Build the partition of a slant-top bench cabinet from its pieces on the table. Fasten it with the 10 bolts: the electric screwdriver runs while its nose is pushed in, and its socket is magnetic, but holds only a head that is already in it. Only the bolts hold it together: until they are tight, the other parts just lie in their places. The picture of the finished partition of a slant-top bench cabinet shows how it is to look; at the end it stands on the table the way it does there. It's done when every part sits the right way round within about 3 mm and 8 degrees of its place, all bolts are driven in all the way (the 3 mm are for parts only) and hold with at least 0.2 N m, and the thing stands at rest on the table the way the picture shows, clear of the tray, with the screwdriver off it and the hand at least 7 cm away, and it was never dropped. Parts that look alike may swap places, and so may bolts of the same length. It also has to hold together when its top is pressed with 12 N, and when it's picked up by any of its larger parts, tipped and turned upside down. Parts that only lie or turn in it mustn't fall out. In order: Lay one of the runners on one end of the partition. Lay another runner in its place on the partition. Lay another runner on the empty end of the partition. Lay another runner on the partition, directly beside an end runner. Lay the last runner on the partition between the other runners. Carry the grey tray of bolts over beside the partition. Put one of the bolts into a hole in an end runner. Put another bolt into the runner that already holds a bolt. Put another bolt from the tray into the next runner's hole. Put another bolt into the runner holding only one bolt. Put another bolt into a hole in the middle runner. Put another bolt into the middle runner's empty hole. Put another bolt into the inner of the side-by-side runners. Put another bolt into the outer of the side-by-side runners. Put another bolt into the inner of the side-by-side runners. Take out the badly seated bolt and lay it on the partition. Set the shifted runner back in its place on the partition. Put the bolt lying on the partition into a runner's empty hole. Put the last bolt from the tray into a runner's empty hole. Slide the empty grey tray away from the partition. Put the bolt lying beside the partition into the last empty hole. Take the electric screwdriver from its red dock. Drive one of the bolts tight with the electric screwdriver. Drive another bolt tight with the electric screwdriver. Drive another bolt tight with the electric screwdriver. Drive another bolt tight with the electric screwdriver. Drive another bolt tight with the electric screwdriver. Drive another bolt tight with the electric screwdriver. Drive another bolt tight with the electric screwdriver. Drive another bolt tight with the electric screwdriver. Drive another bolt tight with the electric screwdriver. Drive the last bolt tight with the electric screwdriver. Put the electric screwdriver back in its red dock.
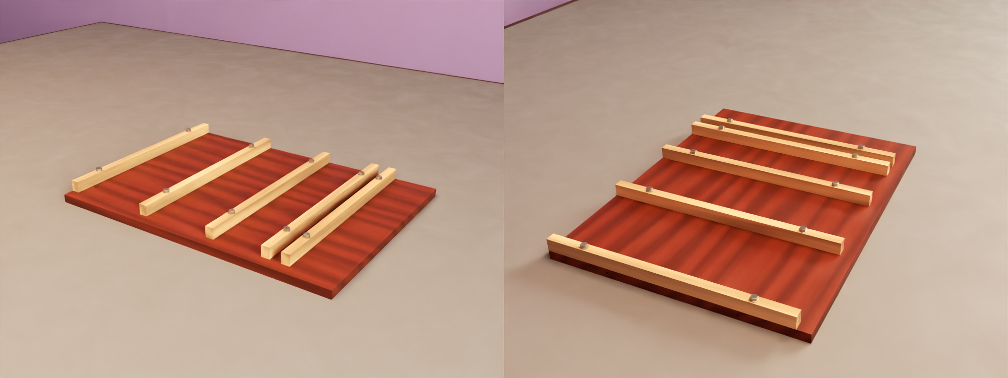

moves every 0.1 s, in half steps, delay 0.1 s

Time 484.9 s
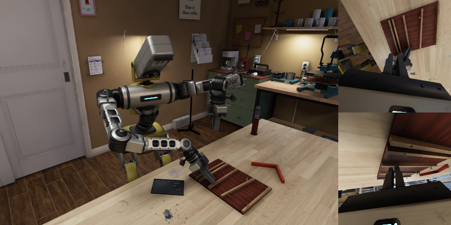C521 R551661448563573475537500593006e448605443 L555607476500600500516500401011e591562537

hold
hold
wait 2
R500500500500500500514
R500500500500500500505
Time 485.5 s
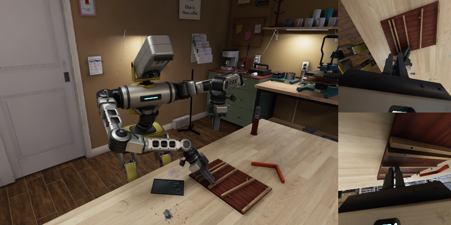C521 R551661448563573475537500593008e448605443 L555607476500600500516500401011e591562537

hold
hold
hold
hold
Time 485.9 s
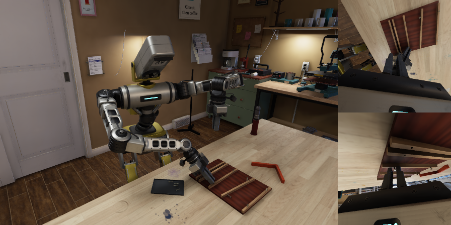C521 R551661448563573475537500593011e448605443 L555607476500600500516500401011e591562537

hold
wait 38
R500494500
R498488499
R498476499501500498500
